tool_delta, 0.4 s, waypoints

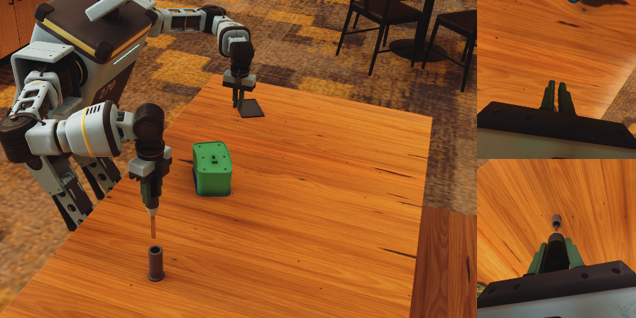R -164 890 1172, 1 100 -1, 50 0 86, 34. L 56 1010 1897, 0 100 0, -95 0 32, 9. Base. Camera 1923, 3 55 84, 100 -6 0

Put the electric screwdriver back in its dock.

R499497519501500501467 L500500500500500500501
